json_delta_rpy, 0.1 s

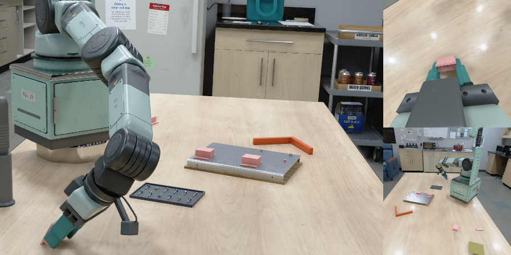R 488 -329 22, -57 -27 -77, -43 90 0, 40. Camera 1439 -890 502, -71 66 -24, 67 74 4

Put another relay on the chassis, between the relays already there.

{"arm": {"position": {"x": 0.0, "y": 0.0, "z": 6.0}, "grip": 0.31}}
